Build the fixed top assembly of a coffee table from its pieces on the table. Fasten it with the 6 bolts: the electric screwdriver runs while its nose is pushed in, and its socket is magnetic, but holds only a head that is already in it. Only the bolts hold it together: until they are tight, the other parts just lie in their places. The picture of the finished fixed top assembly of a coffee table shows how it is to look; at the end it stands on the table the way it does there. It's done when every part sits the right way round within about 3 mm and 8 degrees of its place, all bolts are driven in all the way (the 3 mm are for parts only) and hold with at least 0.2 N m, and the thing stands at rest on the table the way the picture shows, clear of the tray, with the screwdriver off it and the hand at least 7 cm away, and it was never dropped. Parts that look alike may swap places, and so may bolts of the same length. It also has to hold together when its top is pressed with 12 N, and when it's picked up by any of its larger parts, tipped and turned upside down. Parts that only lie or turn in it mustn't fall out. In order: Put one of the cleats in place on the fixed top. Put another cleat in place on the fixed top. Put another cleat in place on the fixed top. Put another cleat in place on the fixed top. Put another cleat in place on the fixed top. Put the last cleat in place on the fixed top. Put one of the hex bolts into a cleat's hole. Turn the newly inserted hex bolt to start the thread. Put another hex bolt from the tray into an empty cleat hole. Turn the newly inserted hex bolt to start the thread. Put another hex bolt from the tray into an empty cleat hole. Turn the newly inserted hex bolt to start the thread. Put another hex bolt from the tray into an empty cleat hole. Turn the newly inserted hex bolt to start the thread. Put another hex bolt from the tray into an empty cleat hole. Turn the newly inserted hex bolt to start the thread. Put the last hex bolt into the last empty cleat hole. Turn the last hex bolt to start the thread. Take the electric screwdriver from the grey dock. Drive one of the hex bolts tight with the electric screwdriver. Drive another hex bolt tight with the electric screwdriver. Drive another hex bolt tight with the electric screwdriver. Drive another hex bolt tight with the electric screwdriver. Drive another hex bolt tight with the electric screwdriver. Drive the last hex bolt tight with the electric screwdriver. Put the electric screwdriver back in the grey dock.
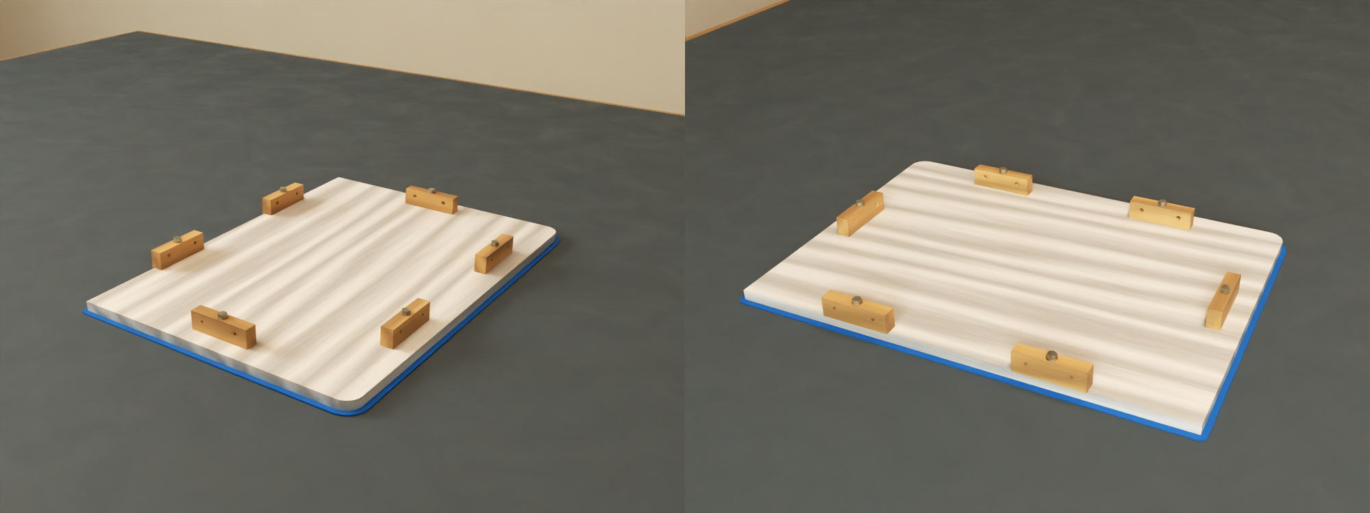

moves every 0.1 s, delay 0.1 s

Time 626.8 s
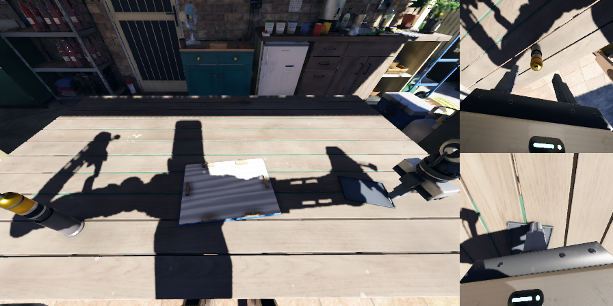C547 R634618309500600500514500401000e629536243 L386563284500600500572500430068e371538221 E501547

hold
R498502500
R496502499
R494502499
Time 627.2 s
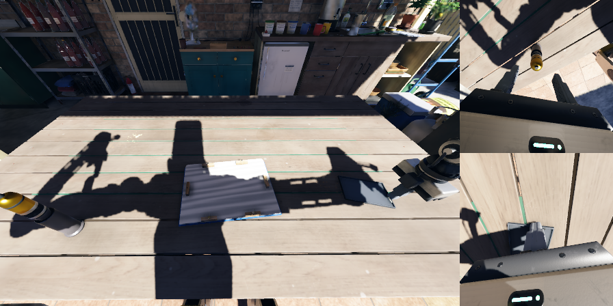C547 R634618310500600500514500401000e629536243 L386563284500600500572500430068e371538221 E501547

R493503499
R492502498
R491502498
R491503498
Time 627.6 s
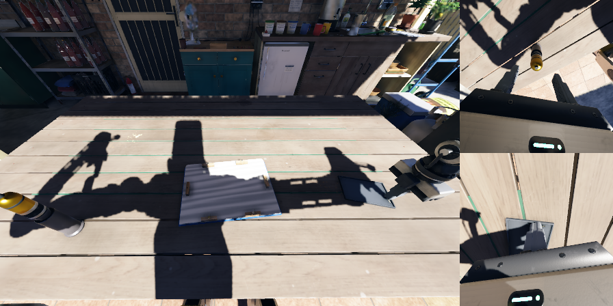C547 R631618309500600500514500401000e629535242 L386563284500600500572500430068e371538221 E501547

R492502499
R493502498
R494503499
R496502499
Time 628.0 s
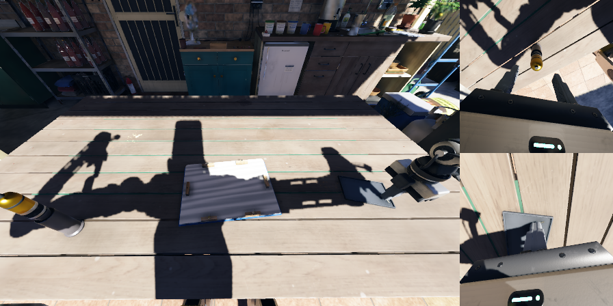C547 R627618309500600500514500401000e629535242 L386563284500600500572500430068e371538221 E501547

hold
R499498499
R500492499500500500538
R500488500
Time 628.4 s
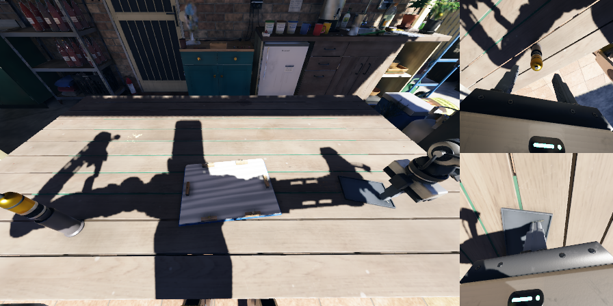C547 R627616308500600500514500401000e629535241 L386563284500600499572500430068e371538221 E501547

R500489500
R500494500
R500497500
hold
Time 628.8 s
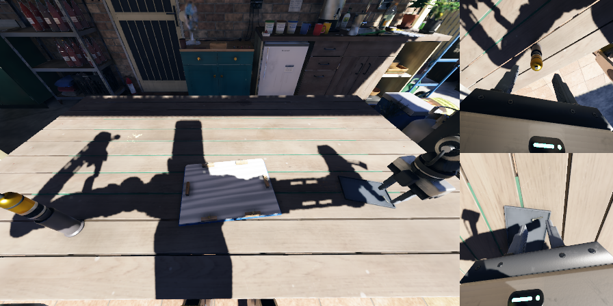C547 R627613308500600500514500401038e629534240 L386563284500600499572500430068e371538221 E501547

hold
hold
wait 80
R500500500499502500500
R500501500497504499500
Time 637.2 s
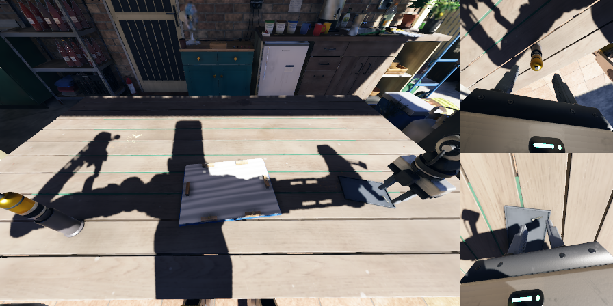C547 R627613308500600499512499401038e629534241 L386563284500600500572500430068e371538221 E501547

R501501500494511498500
R501500500491519497500
R501499500488524495500
R501499500487527493500
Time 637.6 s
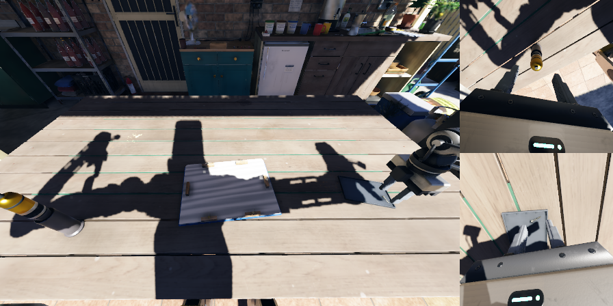C547 R627613308503599486487487402038e628537247 L386563284500600500572500430068e371538221 E501547

R501499500487527491500
R502499500487527489500
R501498500487527488500
R501498500488526487500
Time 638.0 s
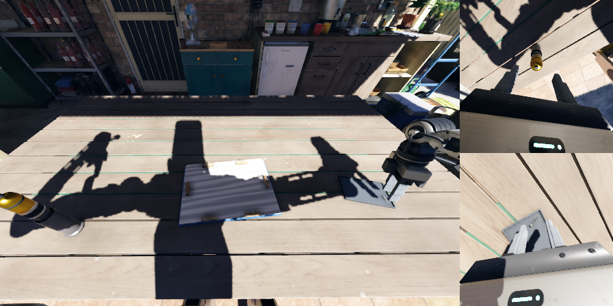C547 R628612308508592463442474423038e624541258 L386563284500600500572500430068e371538221 E501547

R501499500488525485500
R501499500488524484500
R501499500489524482500
R501499500490523481500
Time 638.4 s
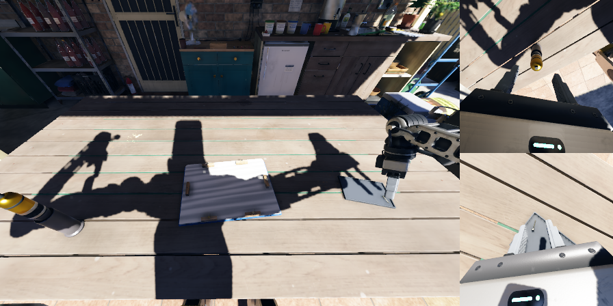C547 R628612308512583446415480451038e617545269 L386563284500600500572500430068e371538221 E501547

R501499500490520482500
R501499500491517483500
R501499500494512488500
R501500500497506493500
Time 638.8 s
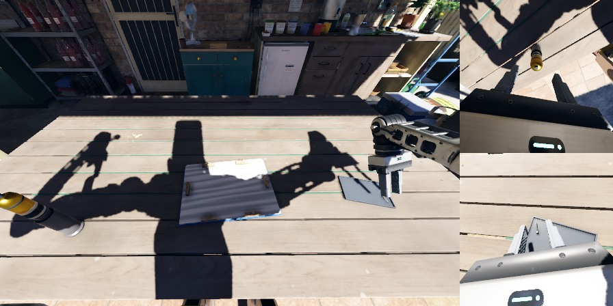C547 R628612308515572432403497476038e610548278 L386563284500600499572500430068e371538221 E501547

R501500500499502497500
hold
hold
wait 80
R500501500500500500475
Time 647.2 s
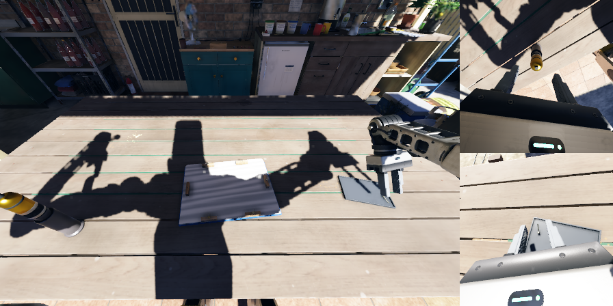C547 R629612308515571431402500478038e609548279 L386563284500600499572500430068e371538221 E501547

R500504500500501500500
R499509500500503500500
R500512500500504500500
R500512500500504500500
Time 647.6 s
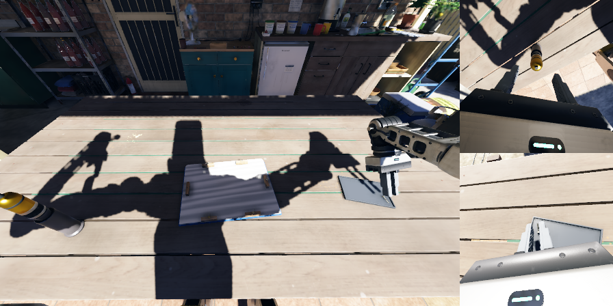C547 R628614308513571431402500481013e607550281 L386563284500600500572500430068e371538221 E501547

R500509500500503500500
R500505500
R500503500
R500502500
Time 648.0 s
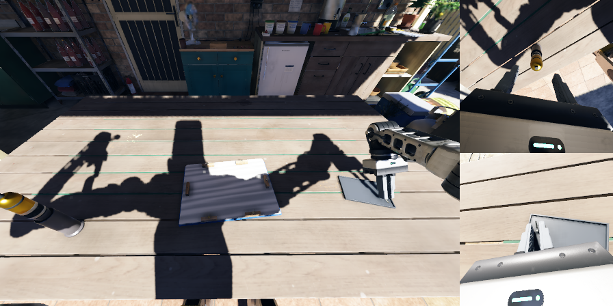C547 R629618308511571430401500484013e605552282 L386563284500600500572500430068e371538221 E501547

R500502500
hold
hold
R500502500500500500487
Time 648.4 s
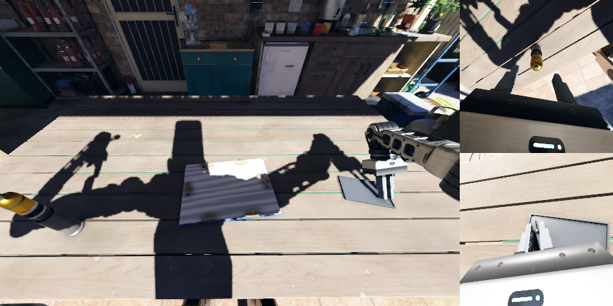C547 R629618308511571430401500484013e605552282 L386563284500600500572500430068e371538221 E501547

hold
hold
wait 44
R499499500
R495494500501499502500
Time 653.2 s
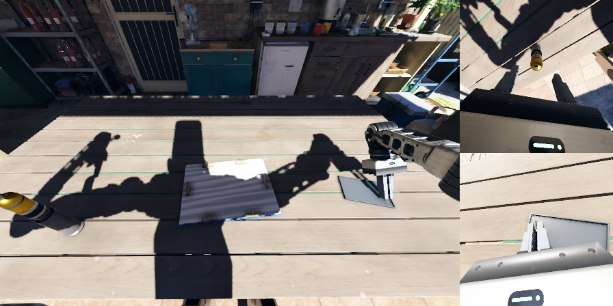C547 R628617308511571430401500484006e605552282 L386563284500600499572500430068e371538221 E501547

R488489500501498507500
R475490499502495514500
R462493498504492520500
R453494497506490523500e517489484
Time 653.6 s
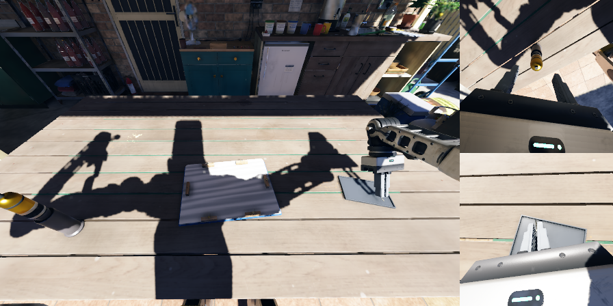C547 R618614308503575434405482476006e611549276 L386563284500600499572500430068e371538221 E501547

R448494497507489525500
R446493498507488526500
R447494499508488527500
R447495499510488526500
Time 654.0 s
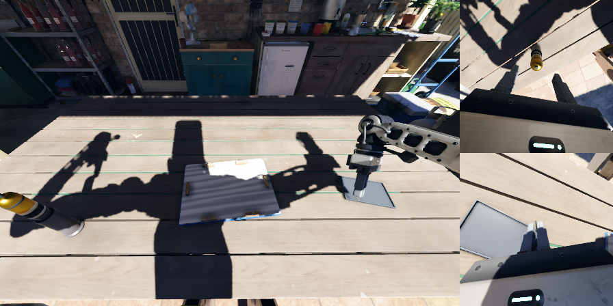C547 R592611307482580442427450454006e616547271 L386563284500600499572500430068e371538221 E501547

R448496500511488524500
R448498501512489522500
R448499502513490520500
R448499504514491517500
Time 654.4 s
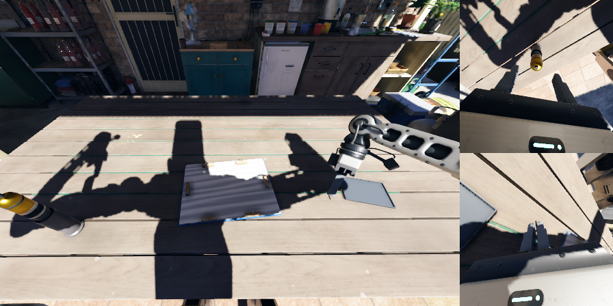C547 R573610307468581451450442436006e617549268 L386563284500600499572500430068e371538221 E501547

R447499507515492516500e498503502
R448500508516493515500
R448500508515493513500
R448500507514494511500
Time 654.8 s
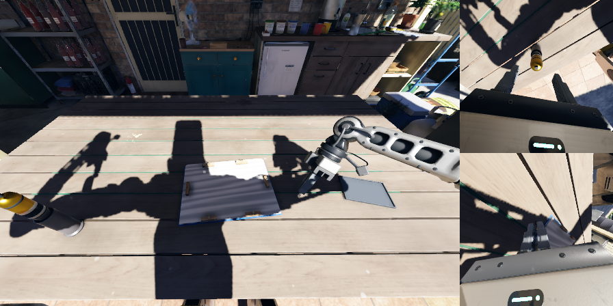C547 R547609310454582467473451417006e615551270 L386563284500600499572500430068e371538221 E501547

R448499507512494509500
R448499506510494507500
R447499505510494506500
R447500504510494505500
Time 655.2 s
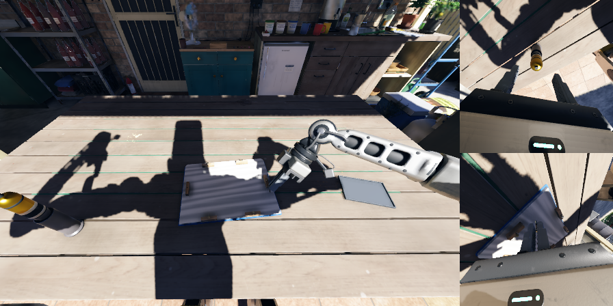C547 R527609312448582474484461409006e607556277 L386563284500600499572500430068e371538221 E501547

R448500503510495505500
R449500503510495505500
R450499502510494505500
R449498503510494505500e469513515
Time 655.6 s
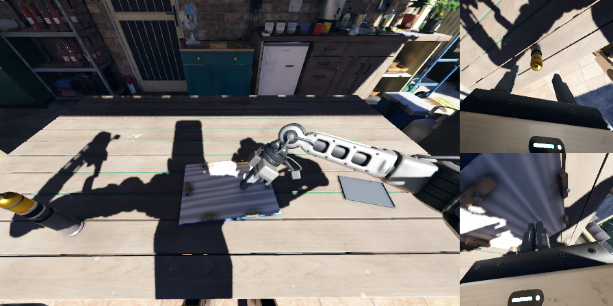C547 R501608313444581482497477403006e596561285 L386563284500600499572500430068e371538221 E501547

R449497503510495505500
R449497504510495504500
R449498504510494504500
R448499504510494504500
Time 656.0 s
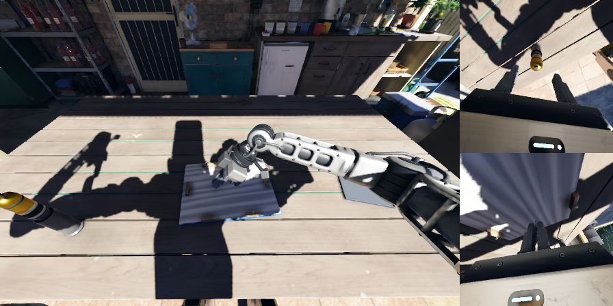C547 R481607315440579488505489401006e580565292 L386563284500600499572500430068e371538221 E501547

R453500503509495504500
R465502502507497503500
R478503501505498502500
R491504500
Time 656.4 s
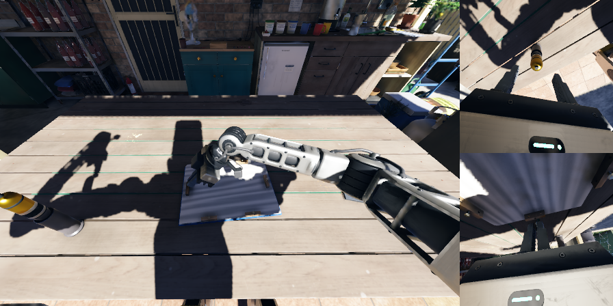C547 R465608316437578493511500401006e567566294 L386563284500600499572500430068e371538221 E501547

R498504500
hold
hold
hold
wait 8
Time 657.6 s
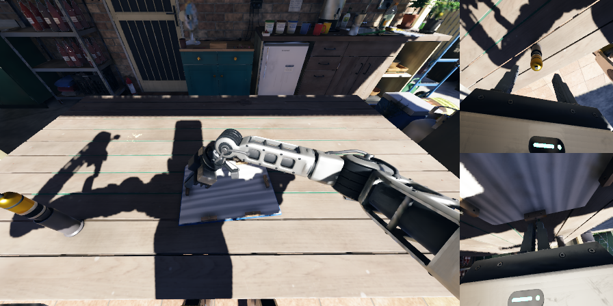C547 R465609316437578493511501401006e567567294 L386563284500600500572500430068e371538221 E501547

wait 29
R500502500
R500503500
R500503500
R500503500
hold
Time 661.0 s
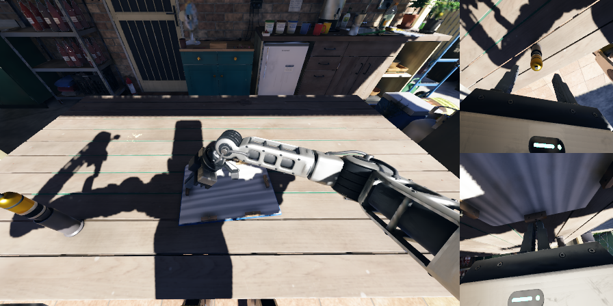C547 R465610316437578493511501401006e567567294 L386563284500600500572500430068e371538221 E501547

R500501500
R500501500
R500502500
R500502499
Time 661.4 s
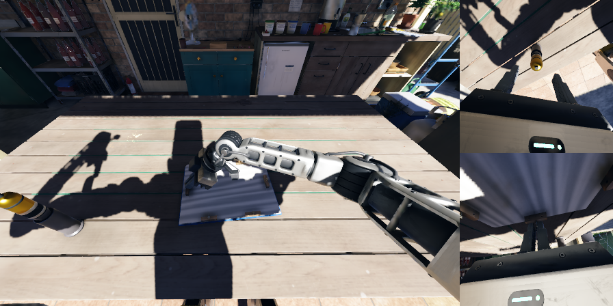C547 R465611316437577493511501401006e567568294 L386563284500600500572500430068e371538221 E501547

R500502499
R501503500
R501505500
R501505500
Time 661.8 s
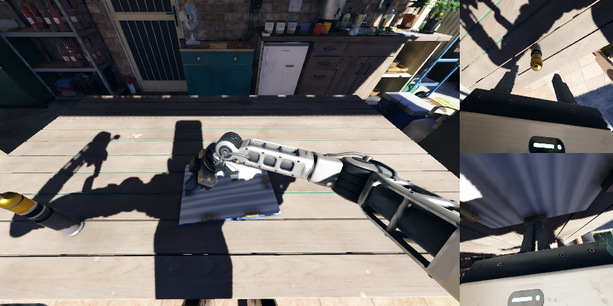C547 R465612316437578493511501401006e567568293 L386563284500600500572500430068e371538221 E501547

R500504500
hold
R499501500
hold
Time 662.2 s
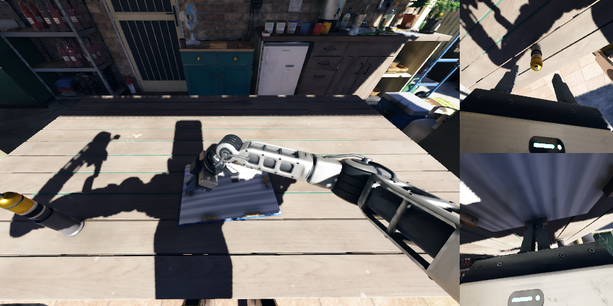C547 R465613315437578493511501401006e567569293 L386563284500600499572500430068e371538221 E501547

R500501500
hold
hold
hold
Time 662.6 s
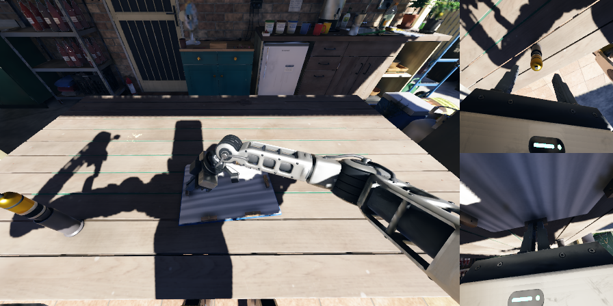C547 R465614315437578493511501401006e567569293 L386563284500600500572500430068e371538221 E501547

hold
hold
hold
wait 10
R500500500500500500515
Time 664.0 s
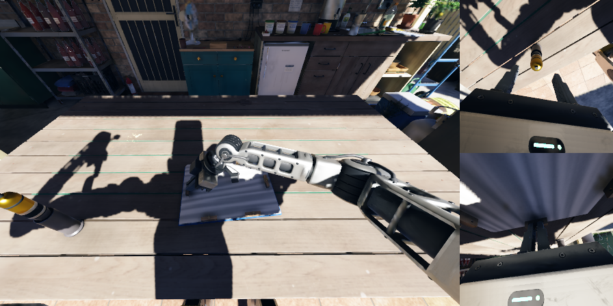C547 R465614315437578493511501401006e567569293 L386563284500600500572500430068e371538221 E501547

R500500500500500500506
hold
hold
R500500500500500500509
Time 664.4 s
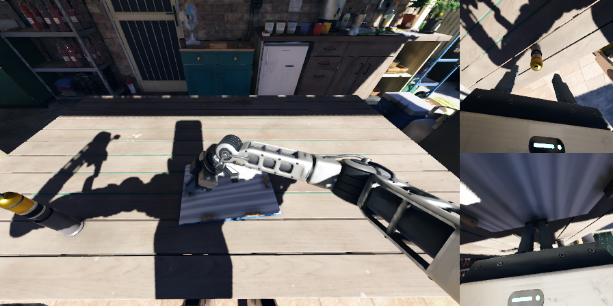C547 R465614315437578493511501401012e567569293 L386563284500600500572500430068e371538221 E501547

R500500500500500499500
R500500500501500497500
R499499500501500487500
R498498499502500476500
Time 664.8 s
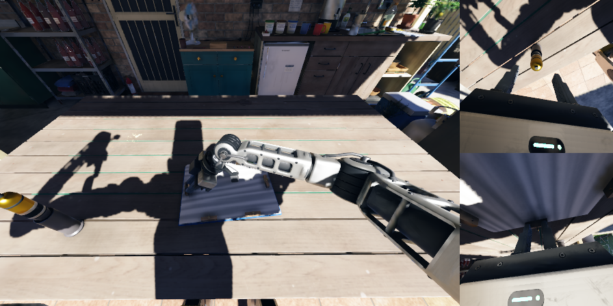C547 R464613315448585494512500401021e563566295 L385563284500600499572500430068e371538221 E501547

R497497500504499468500
R498497500504499464500
R499496500505490469500
R499496499505475478500
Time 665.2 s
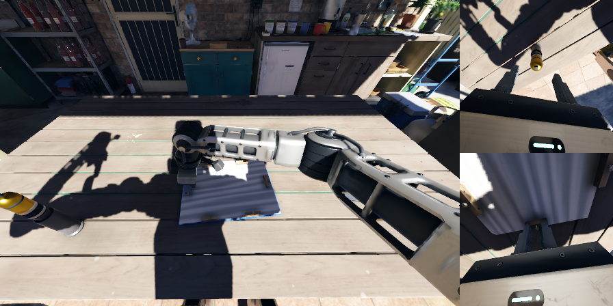C547 R464612315489599498518500402021e540553300 L386563284500600499572500430068e371538221 E501547

R500498500504462488500
R500500500502452496500
R500500500500448500500
R499500500500447501500
